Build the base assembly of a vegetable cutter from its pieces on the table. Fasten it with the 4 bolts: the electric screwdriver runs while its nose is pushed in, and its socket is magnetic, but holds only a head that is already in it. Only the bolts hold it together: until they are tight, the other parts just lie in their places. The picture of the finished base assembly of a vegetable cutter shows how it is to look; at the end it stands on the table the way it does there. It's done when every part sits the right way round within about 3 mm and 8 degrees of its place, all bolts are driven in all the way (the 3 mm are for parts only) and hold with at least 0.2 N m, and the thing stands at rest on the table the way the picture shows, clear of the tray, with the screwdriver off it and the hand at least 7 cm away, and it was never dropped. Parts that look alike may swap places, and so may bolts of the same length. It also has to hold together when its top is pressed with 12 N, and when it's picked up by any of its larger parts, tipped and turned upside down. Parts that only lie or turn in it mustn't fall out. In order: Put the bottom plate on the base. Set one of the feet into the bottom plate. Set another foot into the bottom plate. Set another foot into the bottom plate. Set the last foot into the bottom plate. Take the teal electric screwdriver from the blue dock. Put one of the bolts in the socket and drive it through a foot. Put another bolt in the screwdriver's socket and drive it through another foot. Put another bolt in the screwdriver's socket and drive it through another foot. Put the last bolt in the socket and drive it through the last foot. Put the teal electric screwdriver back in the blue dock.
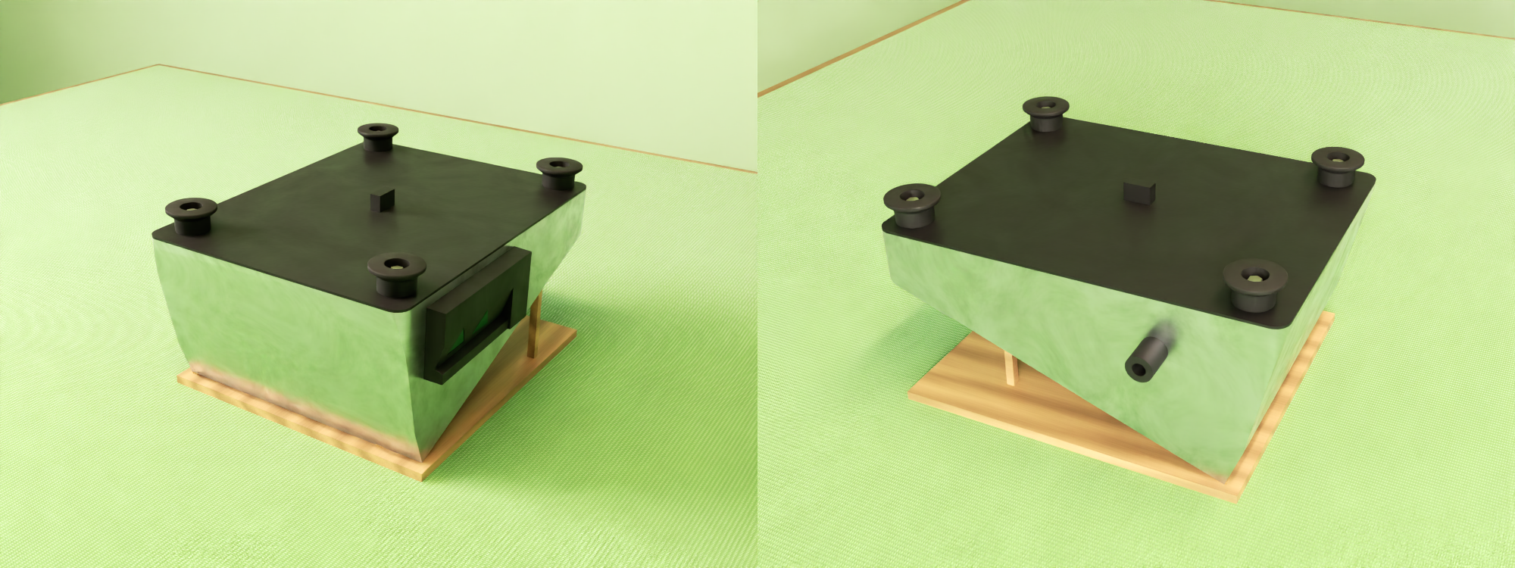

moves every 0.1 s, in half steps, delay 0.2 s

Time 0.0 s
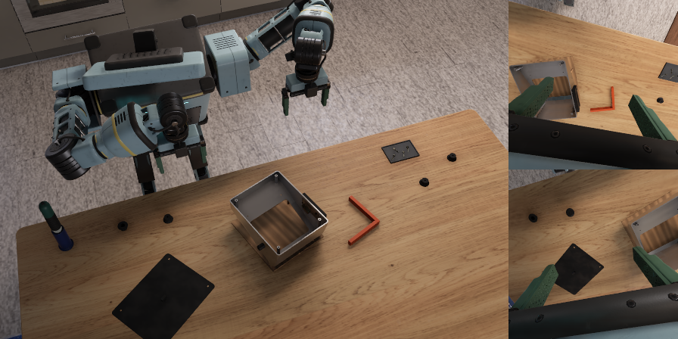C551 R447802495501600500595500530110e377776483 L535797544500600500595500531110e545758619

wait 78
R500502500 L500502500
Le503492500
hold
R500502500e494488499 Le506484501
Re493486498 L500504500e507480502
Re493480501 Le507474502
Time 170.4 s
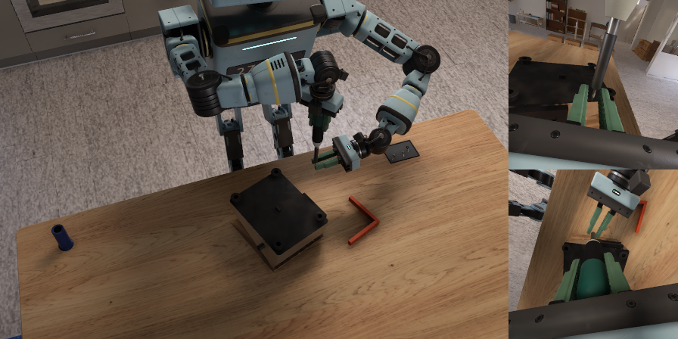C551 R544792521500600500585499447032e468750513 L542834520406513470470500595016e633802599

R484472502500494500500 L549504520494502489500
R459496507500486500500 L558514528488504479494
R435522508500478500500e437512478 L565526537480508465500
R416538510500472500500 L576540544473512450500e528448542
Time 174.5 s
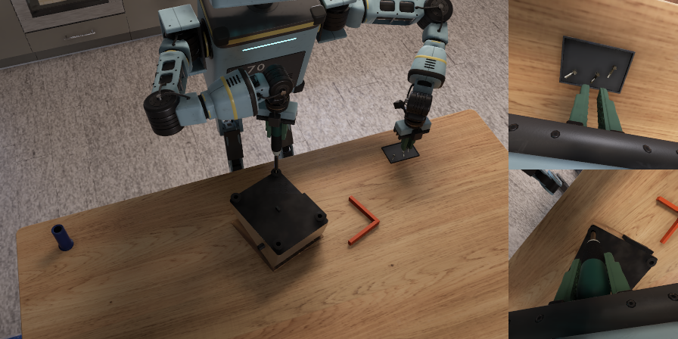C551 R514807525500600500598500478032e439761507 L629872568500600500596500528014e645778633

R501502502
R501502502
R500502500
R499502498
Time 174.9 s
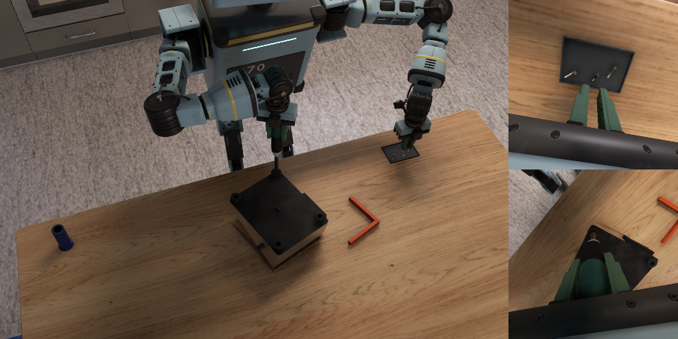C551 R514808525500600500598500478032e439761507 L629872568500600500596500528014e645778633

R499502498
R500502500
R500502500
R500504500
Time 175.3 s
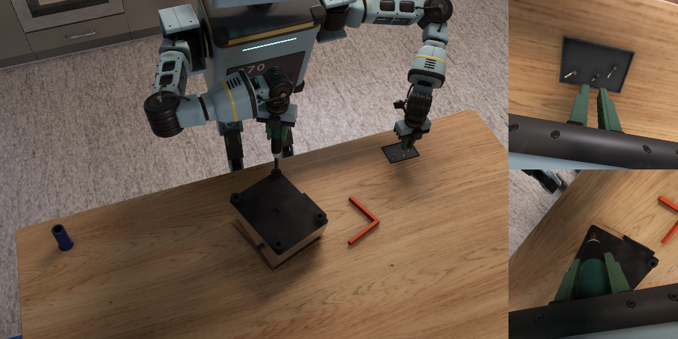C551 R514809525500600500598500478032e439762507 L629872568500600500596500528014e645778633

R500504500
R500504500
R500502500
R500502500
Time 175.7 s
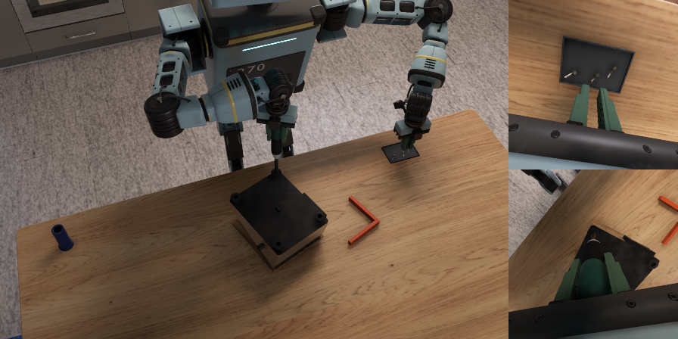C551 R514810525500600500598500478032e439763507 L629872568500600500596500528014e645778633

R500504500
R500498500
hold
hold
hold
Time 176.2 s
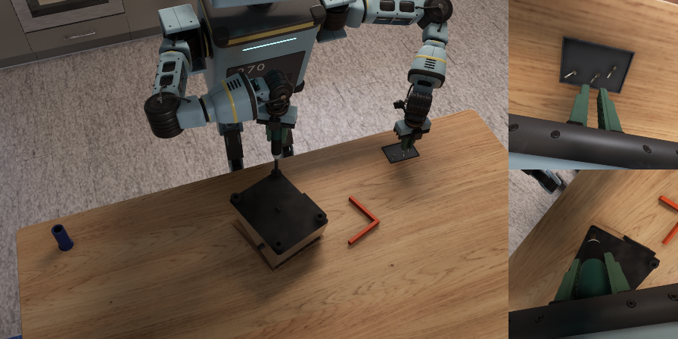C551 R514811525500600500598500478032e439763507 L629872568500600500596500528014e645778633

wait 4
R500502500
R500504500
R500508500
R500510500
R500510500
hold
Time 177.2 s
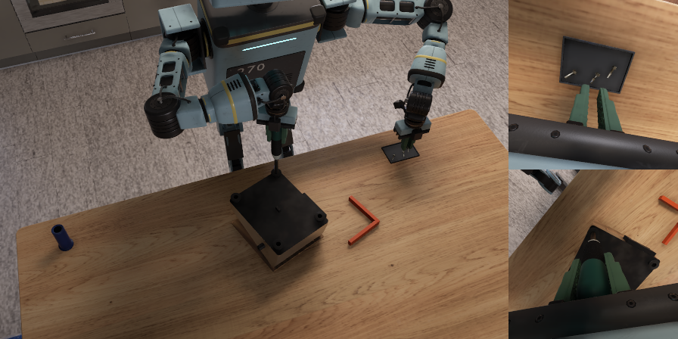C551 R514811525500600500598500478032e439763507 L629872568500600500596500528014e645778633

hold
hold
hold
R500508500
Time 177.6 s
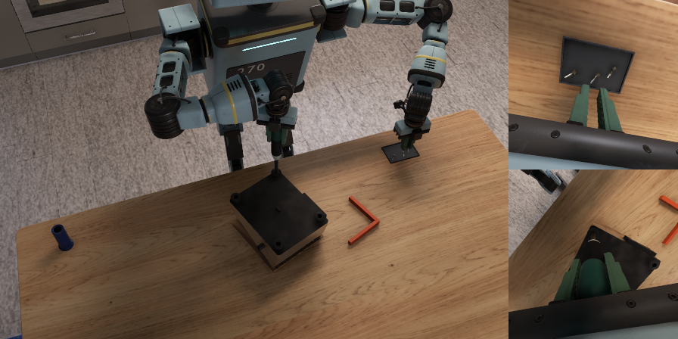C551 R514811525500600500598500478032e439764507 L629872568500600500596500528014e645778633

hold
hold
hold
hold
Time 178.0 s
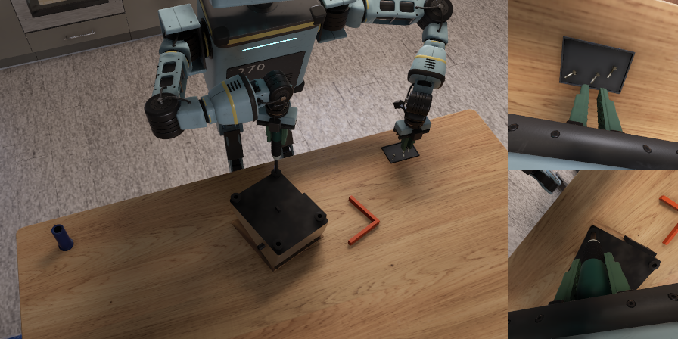C551 R514812525500600500598500478032e439764507 L629872568500600500596500528014e645778633

R500508500
hold
hold
hold
